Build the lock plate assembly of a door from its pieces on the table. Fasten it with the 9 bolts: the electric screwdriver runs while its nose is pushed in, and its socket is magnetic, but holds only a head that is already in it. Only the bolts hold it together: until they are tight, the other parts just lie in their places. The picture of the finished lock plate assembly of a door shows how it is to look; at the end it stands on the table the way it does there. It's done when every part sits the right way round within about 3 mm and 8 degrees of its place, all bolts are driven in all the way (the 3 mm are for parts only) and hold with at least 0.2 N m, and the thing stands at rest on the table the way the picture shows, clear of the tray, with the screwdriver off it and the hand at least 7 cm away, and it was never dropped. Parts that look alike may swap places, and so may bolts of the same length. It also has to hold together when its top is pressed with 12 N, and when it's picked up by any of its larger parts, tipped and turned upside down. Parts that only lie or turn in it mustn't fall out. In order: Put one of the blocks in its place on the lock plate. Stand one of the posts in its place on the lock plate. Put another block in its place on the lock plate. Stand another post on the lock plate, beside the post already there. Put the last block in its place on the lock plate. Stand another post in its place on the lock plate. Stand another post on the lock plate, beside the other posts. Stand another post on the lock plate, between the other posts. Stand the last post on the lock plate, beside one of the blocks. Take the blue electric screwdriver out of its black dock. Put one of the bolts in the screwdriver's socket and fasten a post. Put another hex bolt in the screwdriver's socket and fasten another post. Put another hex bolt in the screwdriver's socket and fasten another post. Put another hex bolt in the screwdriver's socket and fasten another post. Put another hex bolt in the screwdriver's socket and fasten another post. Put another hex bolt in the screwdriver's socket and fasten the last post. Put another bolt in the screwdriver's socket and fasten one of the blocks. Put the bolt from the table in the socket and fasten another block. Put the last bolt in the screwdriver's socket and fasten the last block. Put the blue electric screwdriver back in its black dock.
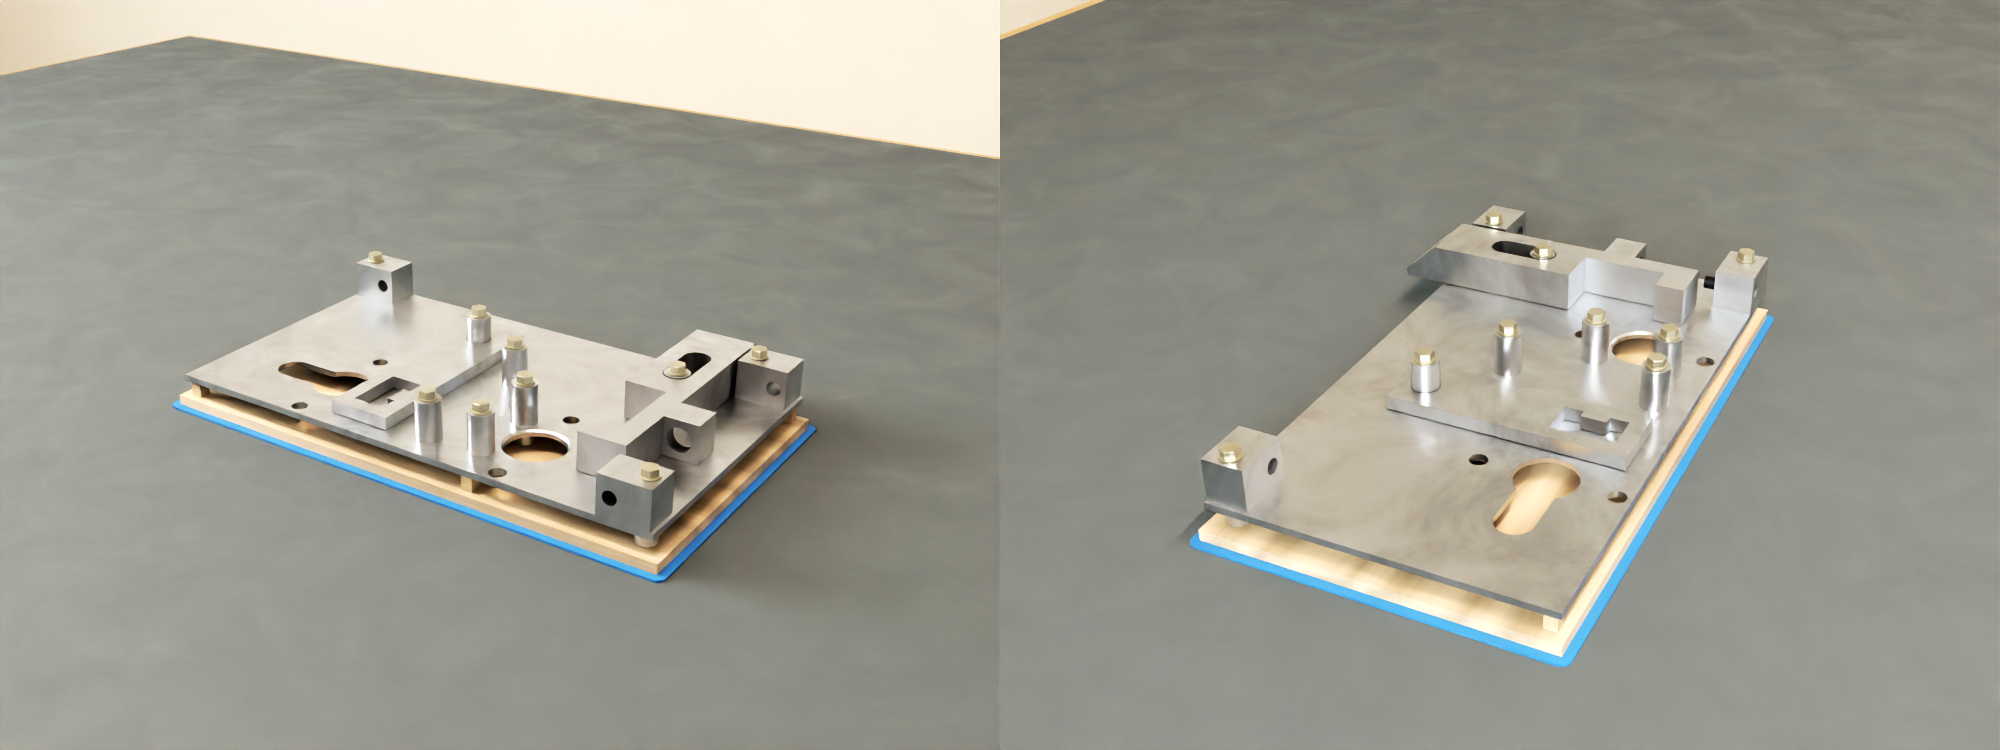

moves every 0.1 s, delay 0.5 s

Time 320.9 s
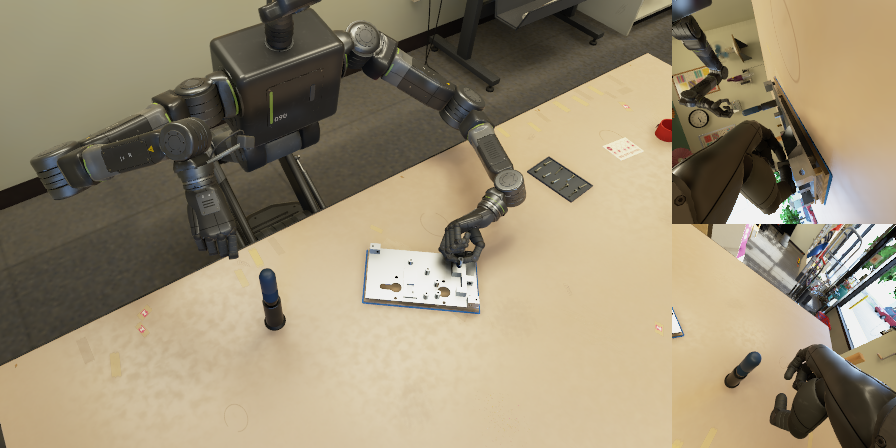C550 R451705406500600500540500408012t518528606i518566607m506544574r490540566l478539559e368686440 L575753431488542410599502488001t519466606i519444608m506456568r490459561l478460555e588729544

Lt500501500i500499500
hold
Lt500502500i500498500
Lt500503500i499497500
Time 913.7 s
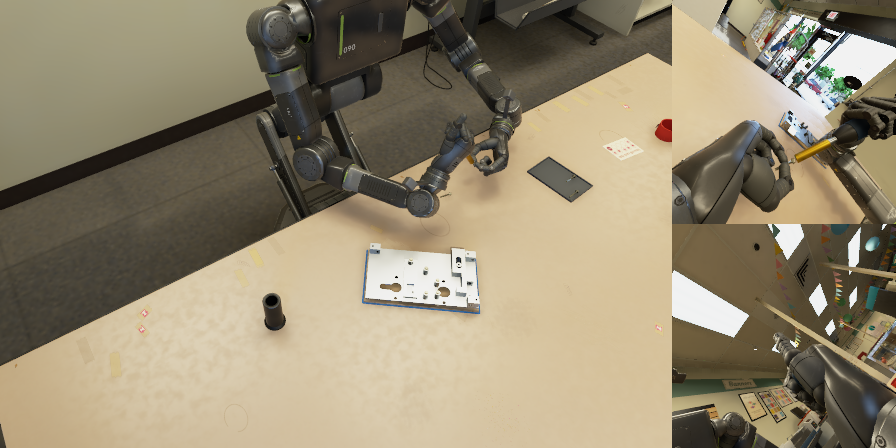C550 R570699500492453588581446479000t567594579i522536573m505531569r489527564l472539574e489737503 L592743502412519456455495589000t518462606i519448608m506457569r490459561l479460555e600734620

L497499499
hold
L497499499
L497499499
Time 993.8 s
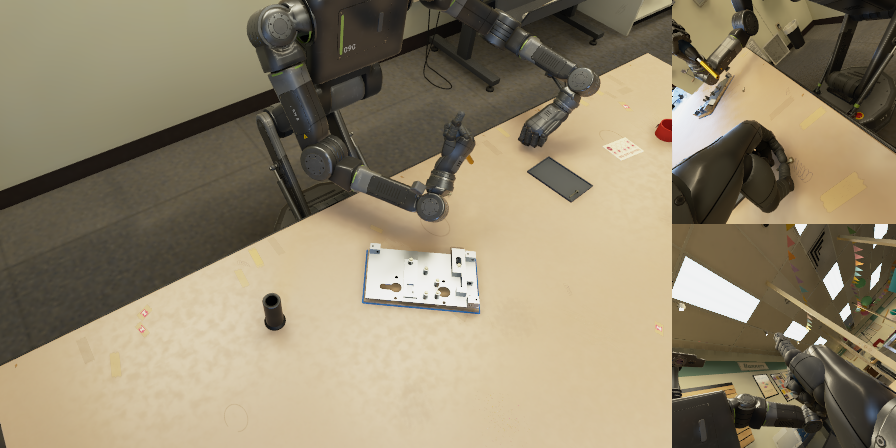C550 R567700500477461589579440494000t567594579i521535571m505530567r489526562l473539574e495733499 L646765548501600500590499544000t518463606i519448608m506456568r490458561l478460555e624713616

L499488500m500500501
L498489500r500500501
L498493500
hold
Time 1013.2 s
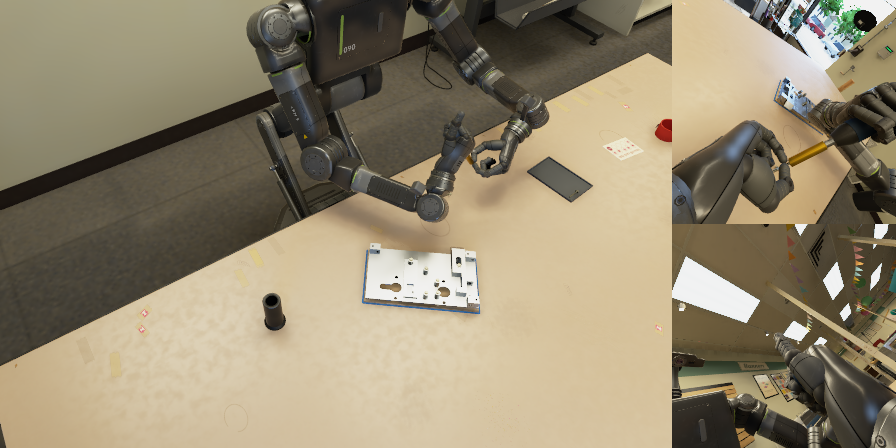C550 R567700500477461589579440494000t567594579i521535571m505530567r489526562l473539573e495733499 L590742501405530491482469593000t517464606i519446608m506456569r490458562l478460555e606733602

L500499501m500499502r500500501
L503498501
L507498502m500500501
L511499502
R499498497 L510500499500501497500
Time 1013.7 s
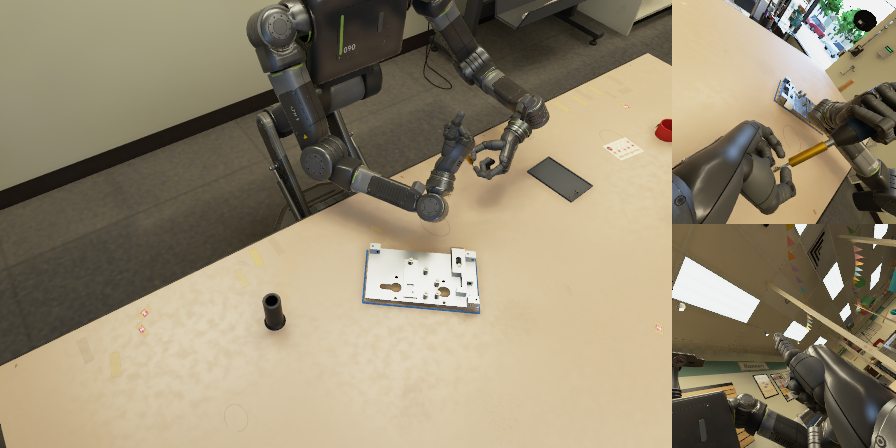C550 R567700500477461589579440494000t567594579i521535571m505530567r489526562l473539573e495733499 L590742501405530491482469593005t517468607i518438608m506457573r490460565l479461559e606733602

R498498491499503501500 L504499490500502492500
R498496482498506503500e492497488 L499498483500503487500
R498495474497508504500 L496498479499503483500
R500493469497511505500 L496498479499503481500
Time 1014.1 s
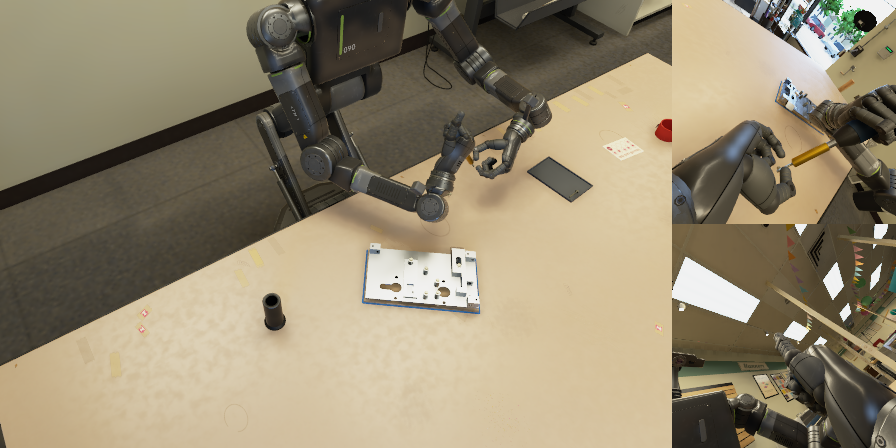C550 R567700500477461589579440494000t567594579i521535571m505530567r489526562l473539573e495733499 L593742502405530491482469593005t517468606i518438608m506457574r490460566l479461559e607733602

R502493465496514507500 L497498480500503480500
R505494466496515509500 L498498482500502480500
R507493468496516509500 L498498483499502480500
R509494471497516510500e486494486 L498498484500502480500
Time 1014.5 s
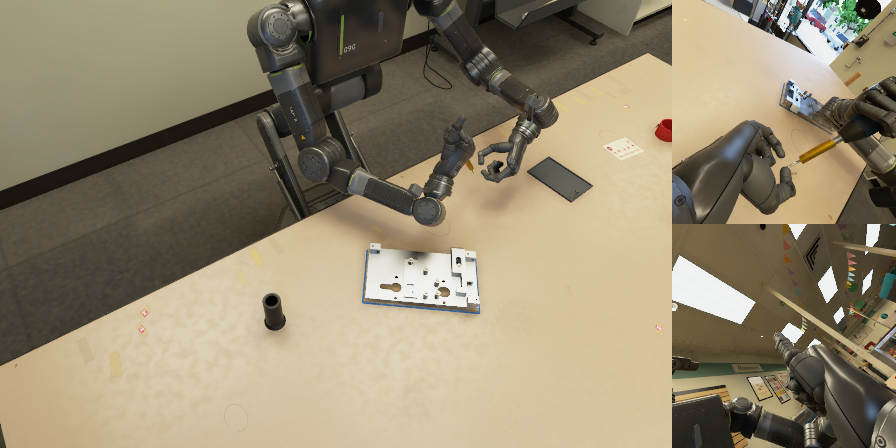C550 R568699495483462591581442491000t567594579i521535571m505530567r489526562l473539573e493732497 L595742497410542494481472594005t517468606i518438608m506457574r490460566l479461559e609731597

R510494473497516510500 L498499485500501480500
R512495475497516510500 L497499486500501480500
R514495477497516510500 L496500487500501480500
R515496477498515511500 L497500487501501480500
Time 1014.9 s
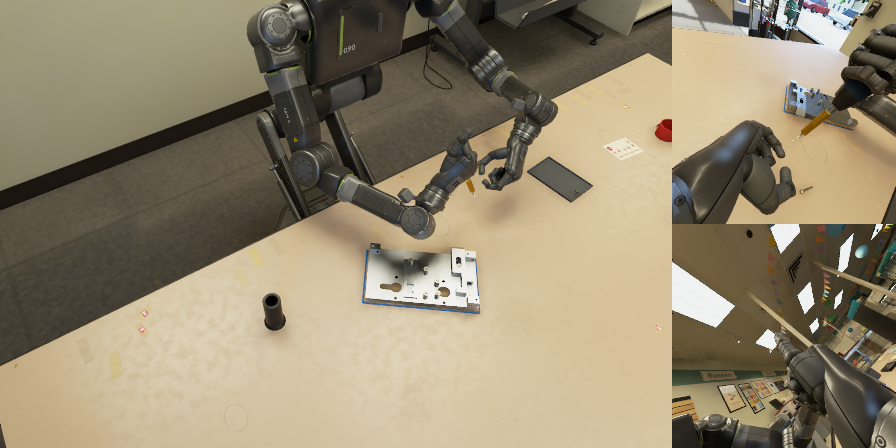C550 R570697480506466594584451477000t567594579i521535571m505530567r489526562l473539573e489730490 L594743489425566497478479595005t517468606i518438608m506457574r490460566l479461559e613728589

R516498477498515511500 L497500487501500481500
R516500476499516511500 L497499486501500481500
R517501477499516511500 L497500486501500480500
R516504479500514511500e494493490 L497501484501500480500
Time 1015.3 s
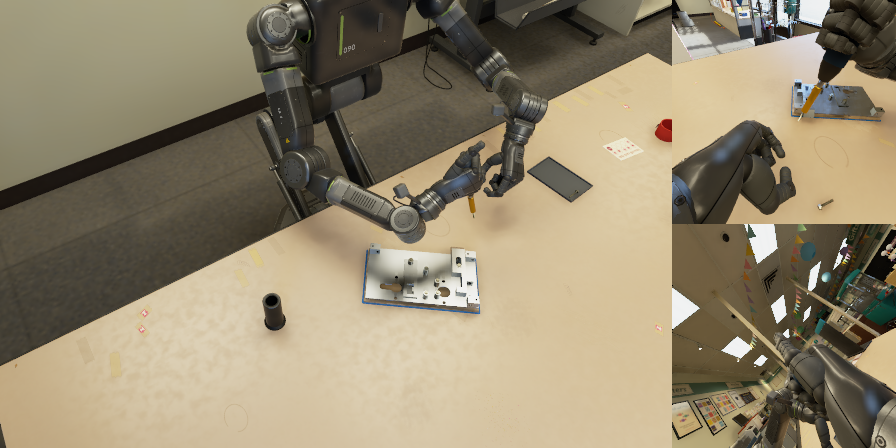C550 R577696467535473590583463457000t567594579i521535571m505530567r489526562l473539574e483727484 L594744482450586499474486596005t517468606i518438608m506457574r490460566l479461559e614724581

R514509483500512510500 L497502484501499480500
R510512489500509507500 L497504483501499480500
R505512496500505504500 L497506480501498481500
R501511500 L497509478501498482500
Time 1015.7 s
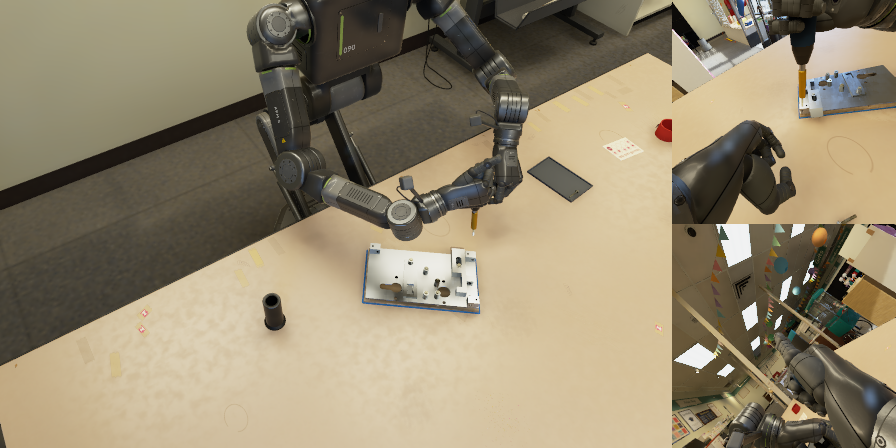C550 R586696456557482580576475440000t566594579i521535571m505530566r489526562l473539574e481725481 L594745476476597501471492596005t517468606i518438608m506457574r490460566l479461559e614721572

R500505501 L497511476501499485500
L497513477501499490500
R500498502499500501500 L498511480500499495500
L498509486500500498500
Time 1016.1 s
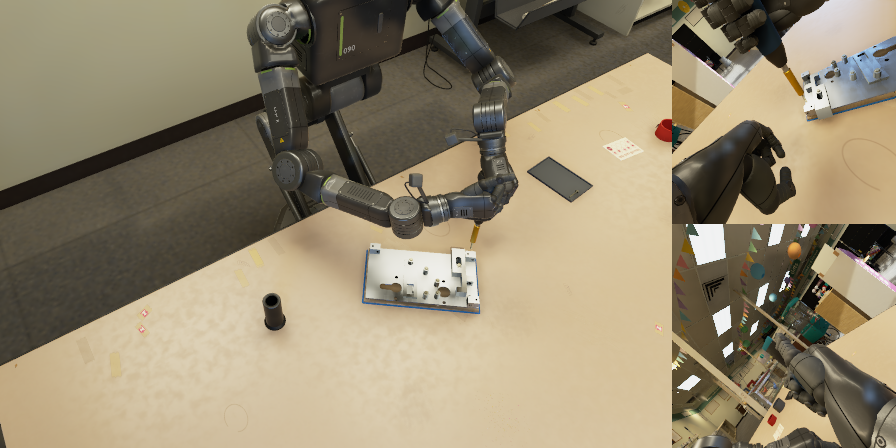C550 R590702451568487572570483431000t566594579i521535571m505530566r489526562l473539574e480724480 L595747468504600502468499595005t517468606i518438608m506457574r490460566l479461559e610720562

hold
hold
hold
L500499501
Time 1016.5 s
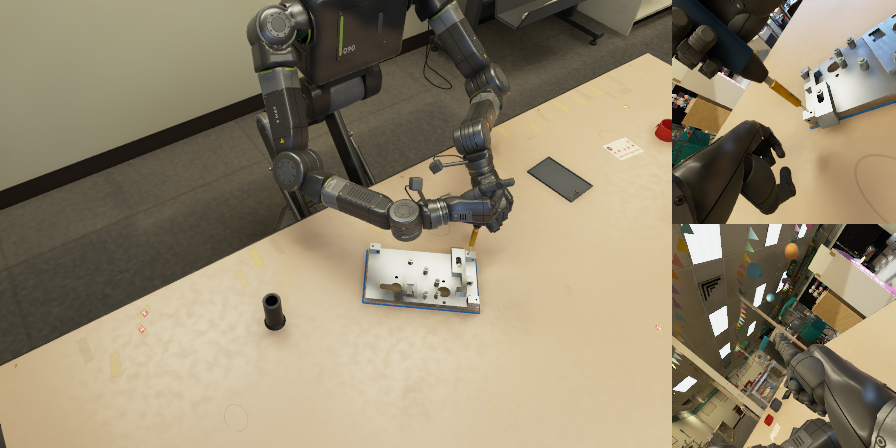C550 R591703450569487572570484430000t566594579i521535571m505530566r489526562l473539574e480725481 L594752459519598504467502594005t517468606i518438608m506457574r490460566l479461559e605719555

hold
hold
hold
hold
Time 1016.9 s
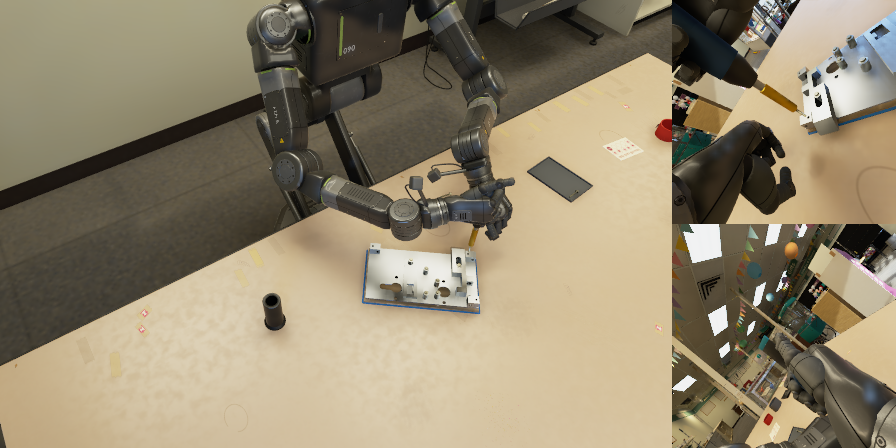C550 R591703451569488572570484430000t566594579i521535571m505530566r489526562l473539574e479724480 L594753456520598504467503594005t517468606i518438608m506457574r490460566l479461559e602718552

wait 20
R500499501
R500501501
R500501501
R499502501
R499501501
R499502502
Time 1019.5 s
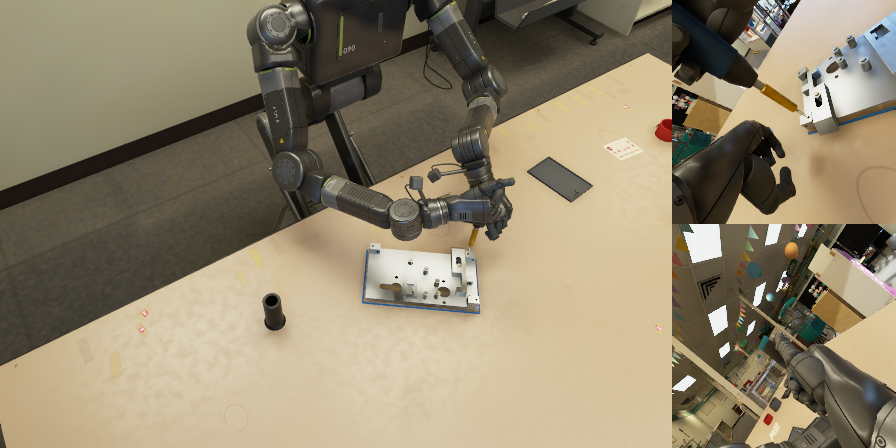C550 R591703451569488572570484430000t566594579i521535571m505530566r489526562l473539574e480724480 L594753456520598504467503594005t517468606i518438608m506457574r490460566l479461559e602718552

R500501502
hold
R500499501
hold
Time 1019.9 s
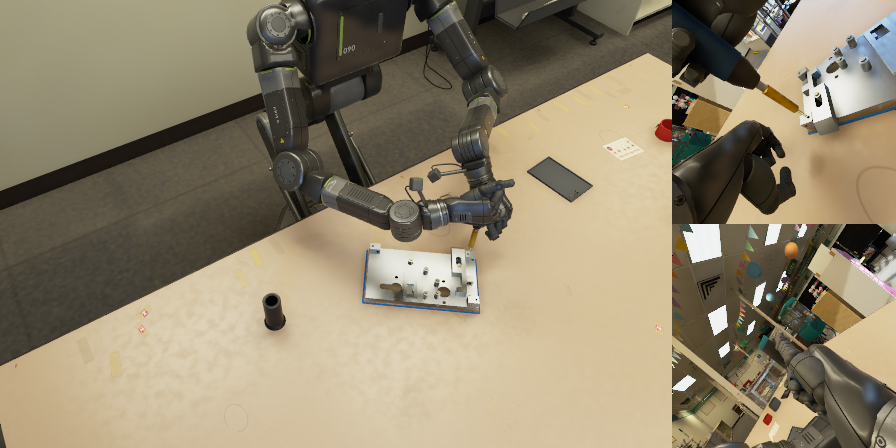C550 R591705450569488572570484430000t566594579i521535571m505530566r489526562l473539574e480725481 L594753456520598504467503594005t517468606i518438608m506457574r490460566l479461559e602718552

hold
hold
hold
hold
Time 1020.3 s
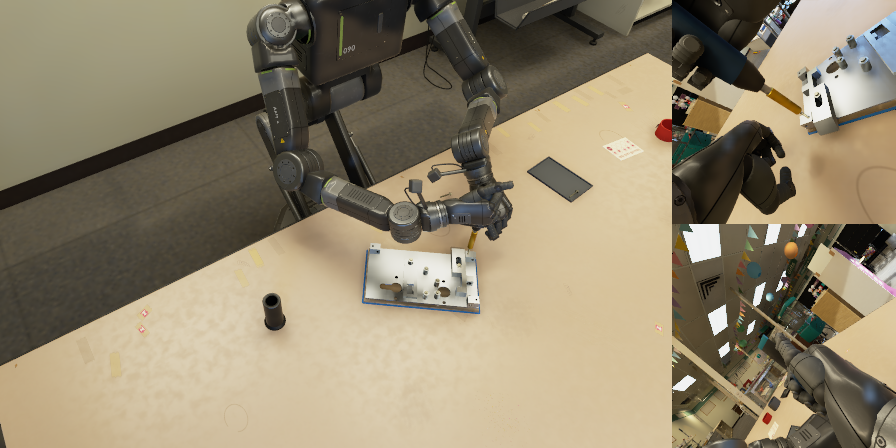C550 R591706451569488572570484430000t566594579i521535571m505530566r489526562l473539574e480725481 L594753456520598504467503594005t517468606i518438608m506457574r490460566l479461559e602718552

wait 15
Ri500500495
hold
R500499501
R500500501
R500501501
R500503501
R500504501
R499504501
R499503501
